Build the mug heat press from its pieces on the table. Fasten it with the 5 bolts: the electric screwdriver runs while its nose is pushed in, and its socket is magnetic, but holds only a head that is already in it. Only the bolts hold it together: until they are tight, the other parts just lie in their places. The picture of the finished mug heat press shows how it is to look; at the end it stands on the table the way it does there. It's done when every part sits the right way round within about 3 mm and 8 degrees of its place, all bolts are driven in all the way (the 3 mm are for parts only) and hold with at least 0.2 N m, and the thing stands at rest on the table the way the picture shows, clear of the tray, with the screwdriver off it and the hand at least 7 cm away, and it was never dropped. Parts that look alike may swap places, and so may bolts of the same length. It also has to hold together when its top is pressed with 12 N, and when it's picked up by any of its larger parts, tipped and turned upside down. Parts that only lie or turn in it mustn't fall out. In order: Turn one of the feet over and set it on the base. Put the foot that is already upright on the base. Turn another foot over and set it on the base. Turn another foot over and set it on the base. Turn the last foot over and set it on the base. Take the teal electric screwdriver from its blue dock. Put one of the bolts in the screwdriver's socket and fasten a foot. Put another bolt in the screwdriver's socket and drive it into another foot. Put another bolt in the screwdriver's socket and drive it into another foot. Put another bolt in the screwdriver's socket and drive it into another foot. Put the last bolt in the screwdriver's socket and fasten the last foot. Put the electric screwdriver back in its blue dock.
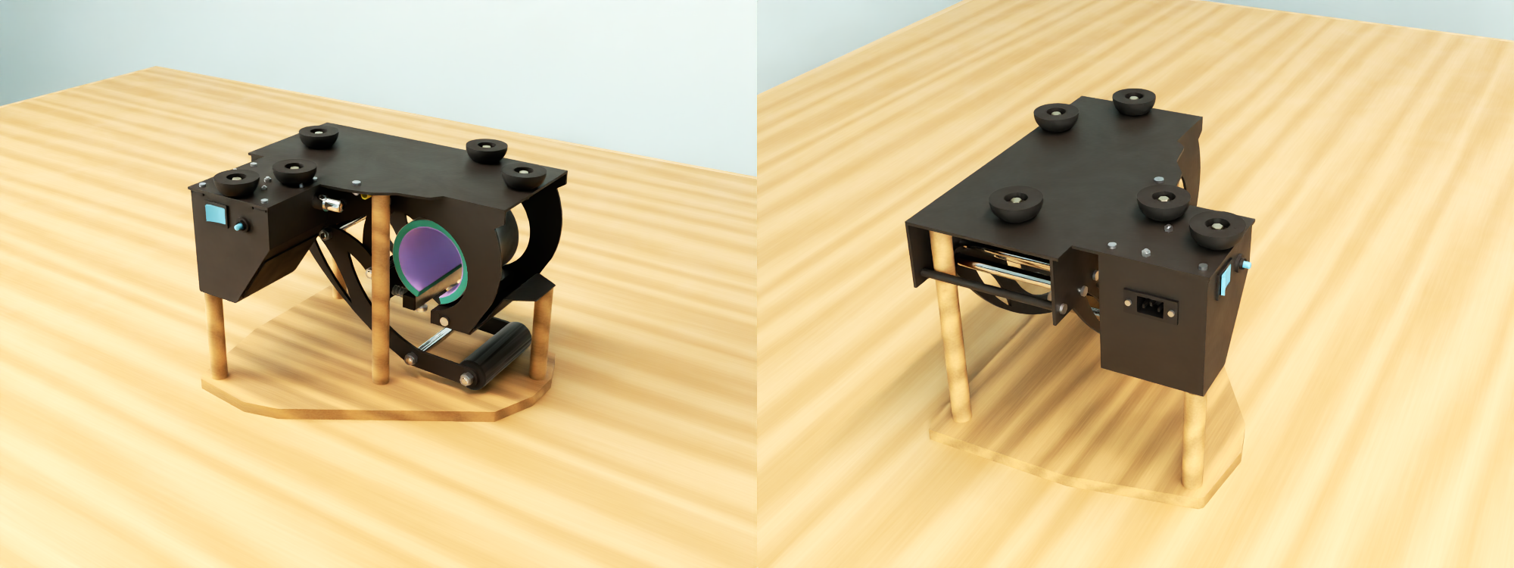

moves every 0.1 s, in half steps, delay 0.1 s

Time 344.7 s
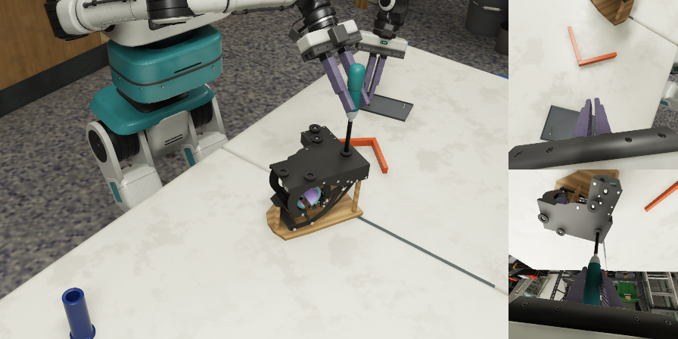C539 R559669516541571442582499557029e464615524 L584723614484596476401485504008e556637689

L519522563527484485500
L517522561527484485500
L517520555527484487500
L514526541520488491500
R500514502 L505536522
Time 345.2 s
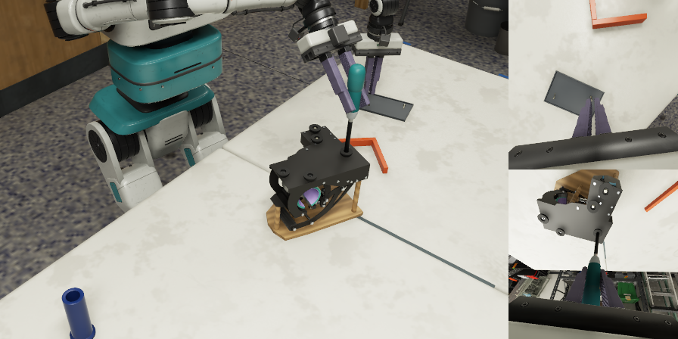C539 R559670516541571443582499557029e464615524 L588729630499600500401499487008e555634690

L500530506
L500514502
R500514500
hold
R500514500
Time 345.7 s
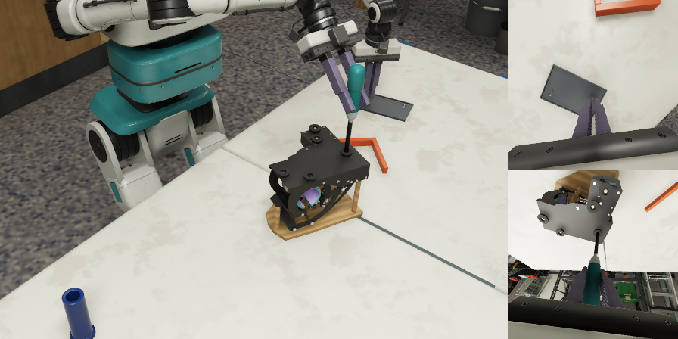C539 R559670516541571442582499557029e464615524 L589734632500600501401500486008e556635690

hold
hold
hold
hold
hold
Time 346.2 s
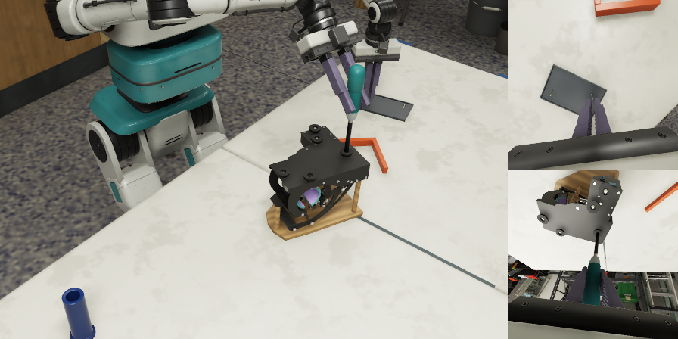C539 R559670516541571443582499557029e464615524 L589734632500600501401500486008e556635690

hold
hold
hold
hold
hold
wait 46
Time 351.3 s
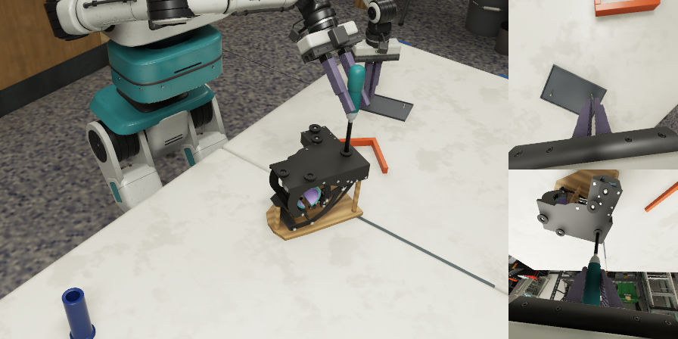C539 R559670516541571443582499557029e464615524 L589734632500600501401500486008e556635690

hold
hold
hold
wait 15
R500502502 L502510498
R500486502 L504524496
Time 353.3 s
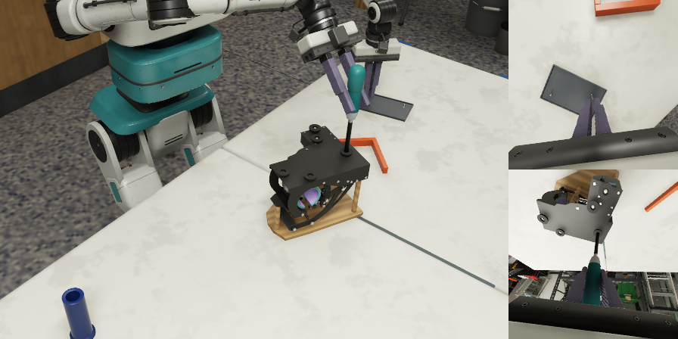C539 R559670516541571443582499557029e464615524 L589734632500600501401500486008e556635690

R502472508502496502500 L502528498
R503456520500492500500 L500522500
R504454536500486498500 L498512504
R508470550500476500500
R513482559500468500500
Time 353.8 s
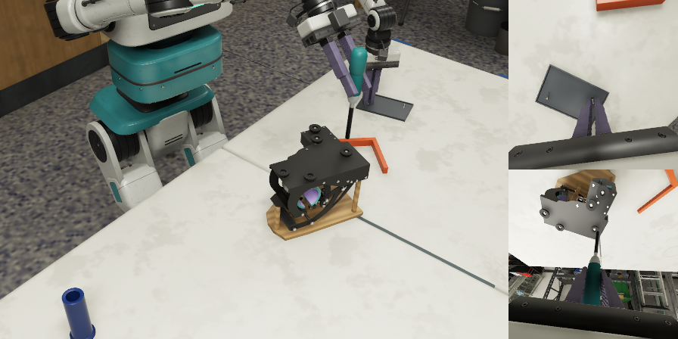C539 R560662521545571447577499564029e463611525 L589739632500600501401500486008e557638689

R513484563500466498500 L500504502502500500500
R511484564500466498500
R511488562500468500500
R510490552500474500500
R508492538500480500500
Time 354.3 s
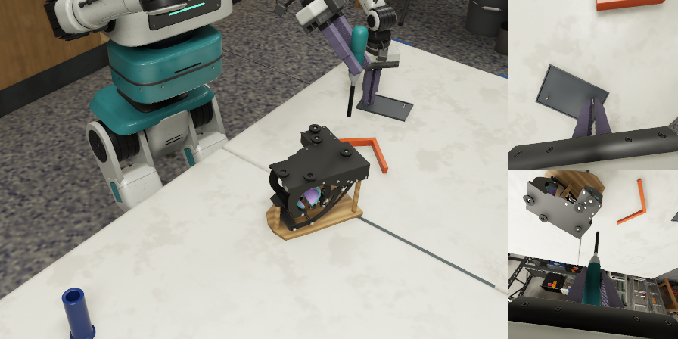C539 R564658538560571463554499584029e461609523 L589739632500600502401500486007e557639689

R503494522500488500500
hold
hold
R502500500 L500504500500500500493
hold
hold
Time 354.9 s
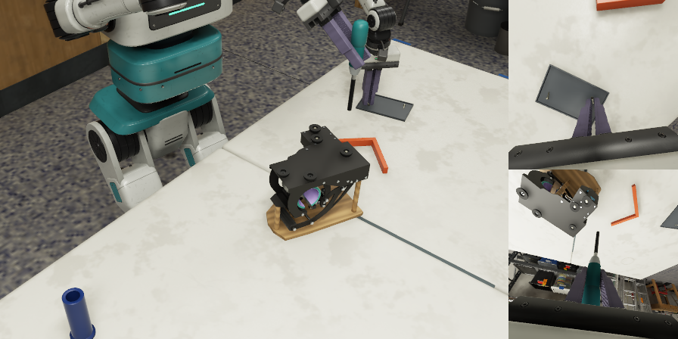C539 R565657542562571467547499588029e461609523 L589739632500600501401500486007e557639689

hold
hold
hold
R500498500
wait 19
L498492500
L496474500
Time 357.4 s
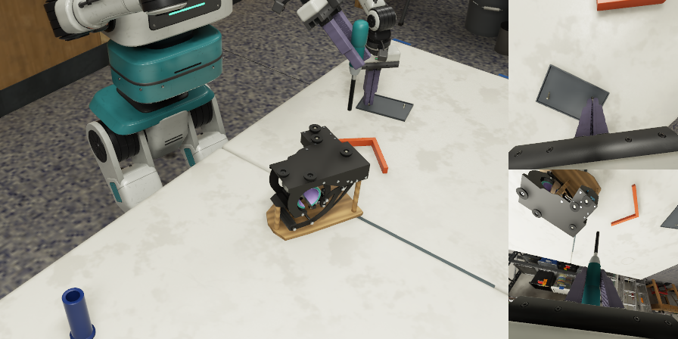C539 R565657542562571467548499588029e461609523 L589739632500600502401500486002e557638689

L495462486494504502500
L490464464484510509500
L486472449477514513500
L483476441473516515500
L481474435473518515500
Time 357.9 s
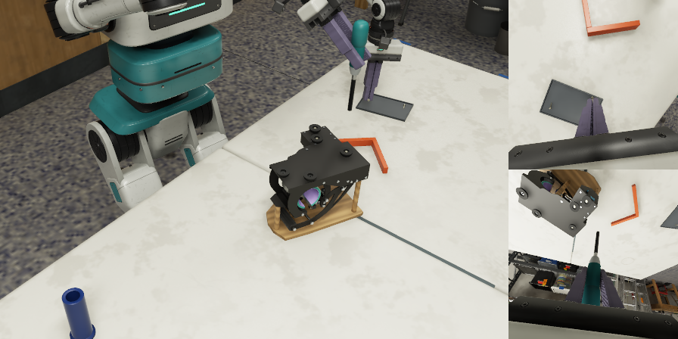C539 R565657542562571467548499588029e461609523 L587731623493599489400492494002e556636690

L481474433473518515500
L477476433471518515500
L477474435471516515500
L477472435471516515500
L475474435471518515500
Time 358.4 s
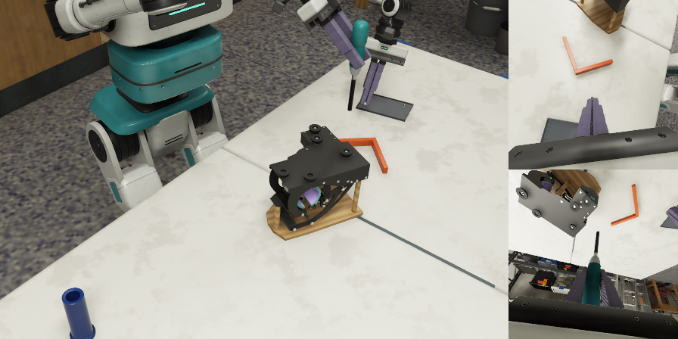C539 R565657542562571467548499588029e461609523 L581723605475591466403479515002e558641688

L477474437473518515500
L477474437473518515500
L479472437471516513500
L481470435466512510500
L483468435464508508500
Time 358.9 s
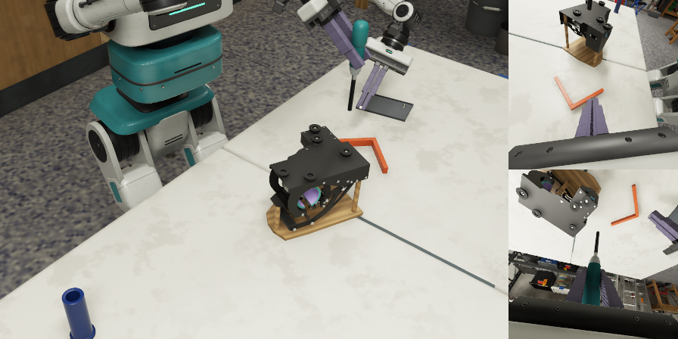C539 R565657542562571467548499588029e461609523 L575716588456574449411473537002e561651682

L483466433464508508500
L483468435466508508500e507528478
L483470437466508508500
L483468437464508506500
L481468437464508506500
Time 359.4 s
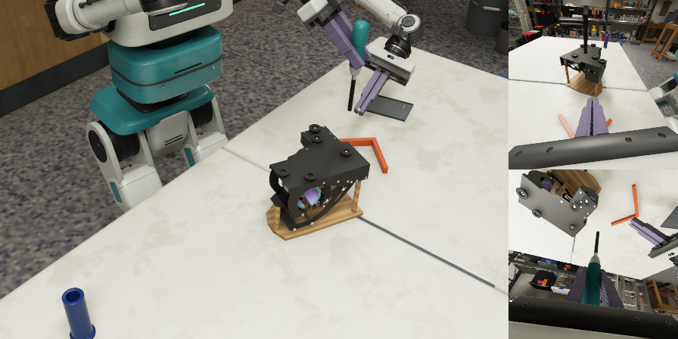C539 R565657542562571467548499588029e461609523 L570707570447551432417482552002e563659676

L481466439466508508500
L481466441466508508500
L481466443464508508500
L479470445466508508500
L478476451476506505500
